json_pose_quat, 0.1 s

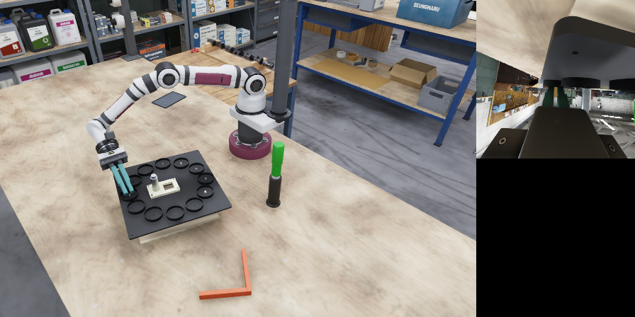R 530 14 104, 13 89 -44, -99 14 -1, 6. Camera 798 796 810, -54 -58 -61, -74 67 1
{"arm": {"position": [0.530, 0.014, 0.104], "rotation": [0.402, -0.556, 0.641, 0.345], "gripper": 0.006}}

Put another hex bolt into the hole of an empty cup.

{"arm": {"rotation": [0.399, -0.561, 0.642, 0.337], "gripper": 0.005}}
